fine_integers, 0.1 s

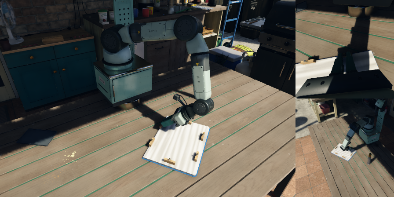R 325 42 34, -63 -39 -67, -52 86 -1, 13. Camera 930 -479 697, -69 47 -55, 56 83 1
32525,4243,3441,6191,-22343,2894,1310

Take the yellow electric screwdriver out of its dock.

32496,4289,5308,6199,-22338,2884,5027
